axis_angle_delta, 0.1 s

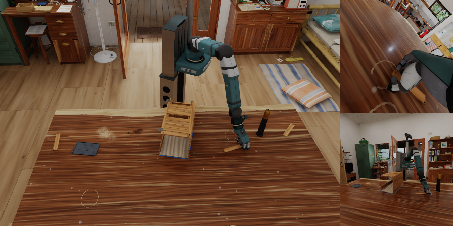R 546 -409 -4, 2 1 -100, 73 -68 1, 12, tips 17 27 107, 18 65 108, 6 44 74. Base. Camera 550 -1558 1282, -29 67 -69, 91 41 1

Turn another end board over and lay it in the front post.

position: 0.0 0.0 -0.1; rotation: 0.50 0.21 -0.84 0.1; gripper: 1.1; thumb: -0.1 -0.1 -0.1; index: 0.0 -0.2 -0.1; middle: 0.0 0.0 0.0
base: 0.0 0.0 0.0
